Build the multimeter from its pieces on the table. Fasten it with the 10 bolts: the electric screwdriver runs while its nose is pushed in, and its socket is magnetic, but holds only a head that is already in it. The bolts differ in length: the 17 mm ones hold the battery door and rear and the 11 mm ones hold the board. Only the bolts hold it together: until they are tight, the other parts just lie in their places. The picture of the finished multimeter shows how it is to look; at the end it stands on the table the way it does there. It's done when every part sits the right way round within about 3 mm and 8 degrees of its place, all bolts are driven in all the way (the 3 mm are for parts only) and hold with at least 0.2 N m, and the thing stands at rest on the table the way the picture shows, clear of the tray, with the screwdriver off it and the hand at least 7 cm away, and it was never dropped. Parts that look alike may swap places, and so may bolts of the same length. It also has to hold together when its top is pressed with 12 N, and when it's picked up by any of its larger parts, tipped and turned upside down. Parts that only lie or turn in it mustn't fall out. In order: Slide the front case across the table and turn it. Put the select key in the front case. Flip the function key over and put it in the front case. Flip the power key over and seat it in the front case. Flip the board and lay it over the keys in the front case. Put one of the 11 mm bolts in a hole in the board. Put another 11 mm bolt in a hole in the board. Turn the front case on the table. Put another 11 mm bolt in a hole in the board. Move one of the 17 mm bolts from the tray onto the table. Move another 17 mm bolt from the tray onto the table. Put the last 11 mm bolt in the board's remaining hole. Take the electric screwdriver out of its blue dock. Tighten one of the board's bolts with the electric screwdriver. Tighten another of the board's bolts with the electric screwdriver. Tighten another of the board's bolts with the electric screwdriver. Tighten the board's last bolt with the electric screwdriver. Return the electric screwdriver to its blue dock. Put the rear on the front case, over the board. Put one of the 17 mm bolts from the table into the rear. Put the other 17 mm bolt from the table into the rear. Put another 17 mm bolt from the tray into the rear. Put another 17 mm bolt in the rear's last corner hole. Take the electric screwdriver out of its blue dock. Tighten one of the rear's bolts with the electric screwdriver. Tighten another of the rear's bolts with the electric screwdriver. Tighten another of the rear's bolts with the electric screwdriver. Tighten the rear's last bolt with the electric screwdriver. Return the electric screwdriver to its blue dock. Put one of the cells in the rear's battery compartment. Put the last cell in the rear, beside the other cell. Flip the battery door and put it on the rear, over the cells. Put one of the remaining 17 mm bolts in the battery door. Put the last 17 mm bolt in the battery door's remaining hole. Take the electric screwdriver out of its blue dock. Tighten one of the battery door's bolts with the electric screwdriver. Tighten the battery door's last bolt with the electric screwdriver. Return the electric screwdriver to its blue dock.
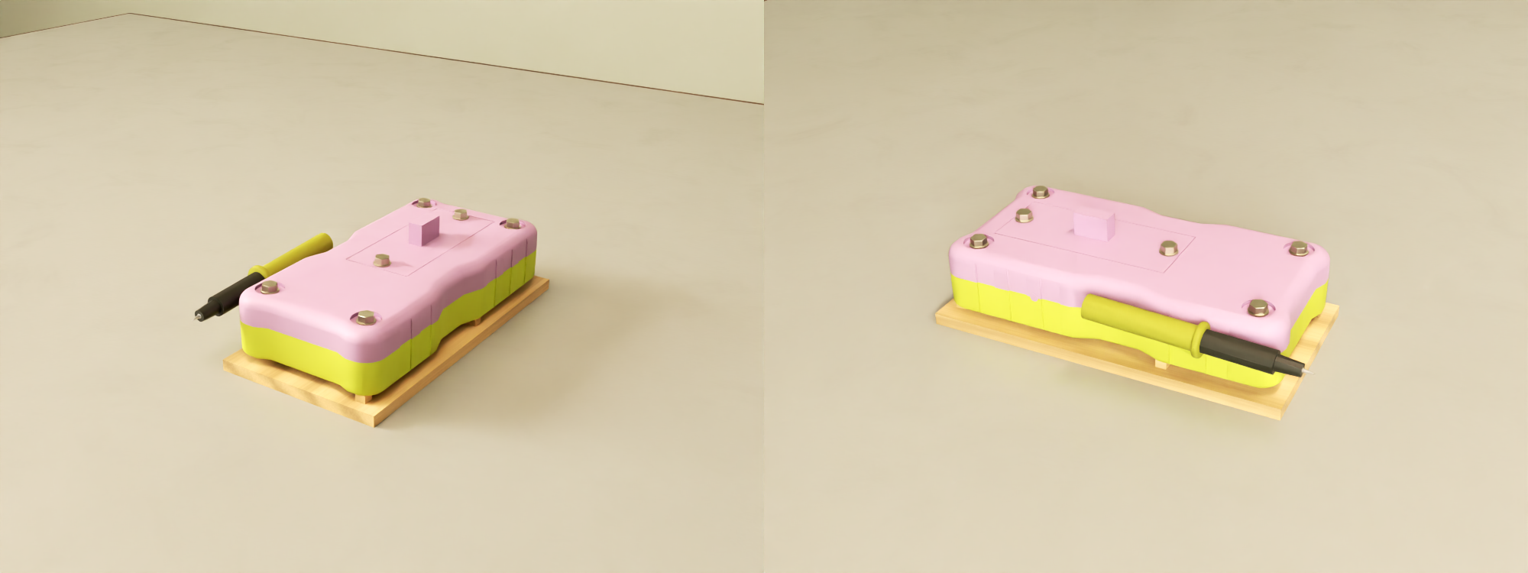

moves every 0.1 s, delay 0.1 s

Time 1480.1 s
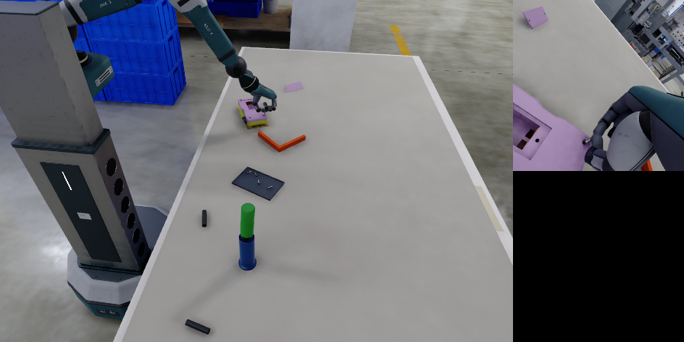C541 R509683548498600500599502516000t518538606i519552608m507544572e430559531

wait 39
R500503500
R500506500
hold
hold
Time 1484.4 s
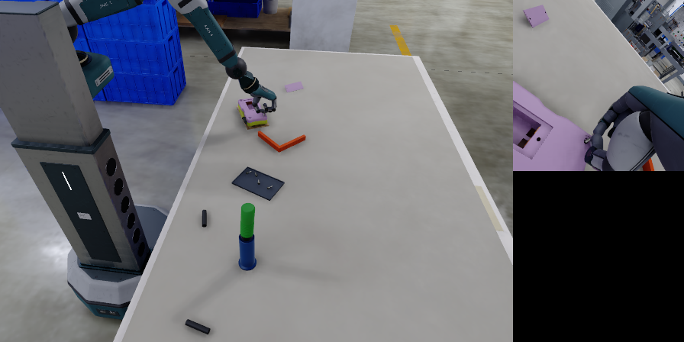C541 R509685548498600500599502516000t518538606i519552608m507544572e431560531

hold
hold
hold
hold
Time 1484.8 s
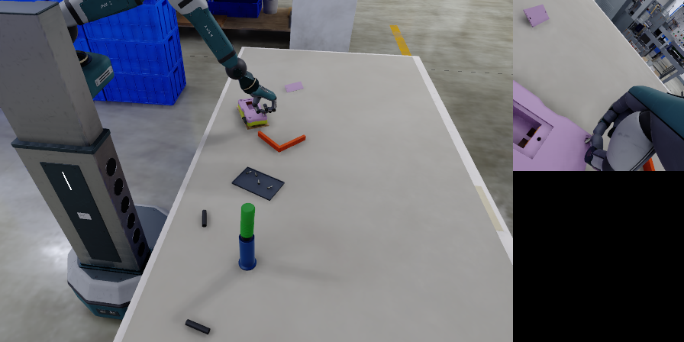C541 R509685548498600500599502516000t518538606i519552608m507544572e431561531

hold
R500502500
R500503500
hold
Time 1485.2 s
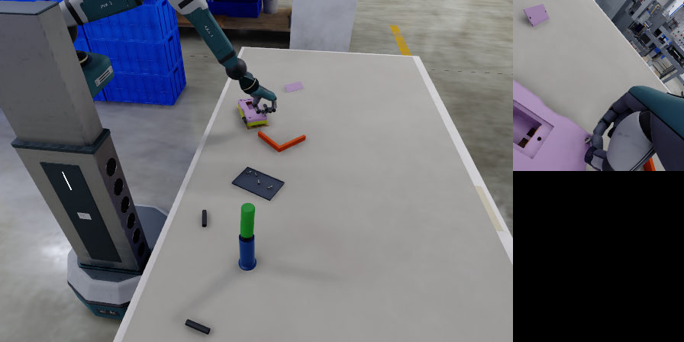C541 R509685548498600500599502516000t518538606i519552608m507544572e431561531

hold
hold
hold
hold
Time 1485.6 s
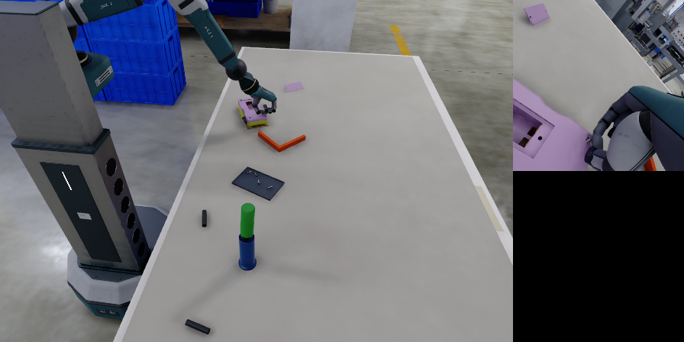C541 R509686548498600500599502516000t518538606i519552608m507544572e431561531

hold
Rt500501500
Rt500501500
Rt500498500i500502500
Rt500497500i500503500
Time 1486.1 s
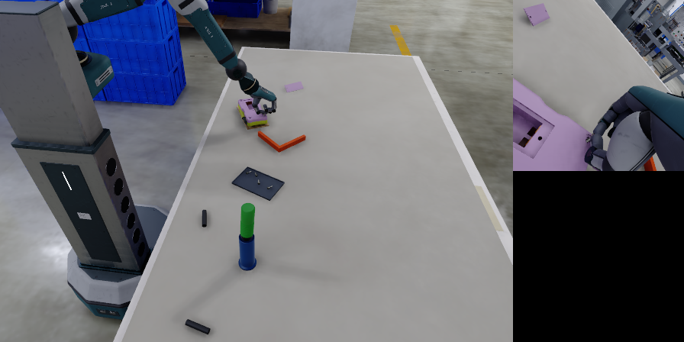C541 R509686548498600500599502516000t518538606i519552608m507544572e431561531

hold
Rt500501500i499504500m500500501
Rt500499500i499505500
Rm500500502
